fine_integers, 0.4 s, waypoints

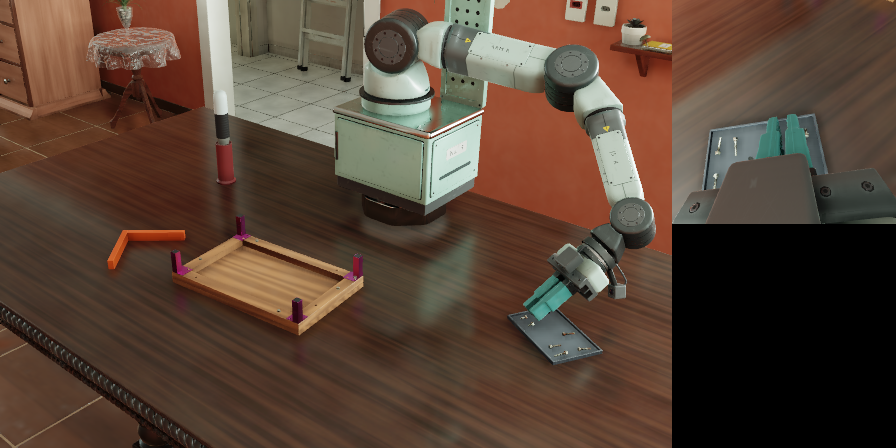R 239 463 38, 70 -39 -60, -49 -87 0, 9. Camera 1365 983 815, -67 -58 -46, -65 76 0
23857,46306,3830,25428,-6638,12726,915

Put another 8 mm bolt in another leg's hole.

23913,46291,2126,25427,-6639,12726,958
